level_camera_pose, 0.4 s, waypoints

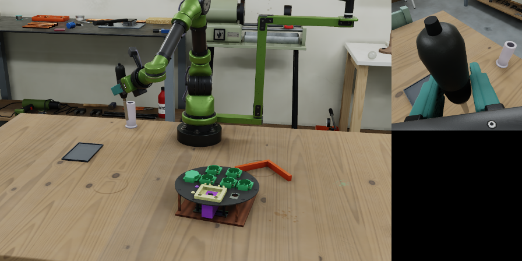R -246 460 1577, -59 43 68, 69 -16 70, 36. Camera 1466, 0 36 93, 100 -1 0
R438615644441543568569484570036

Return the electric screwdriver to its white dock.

R428613680470547583593493537000
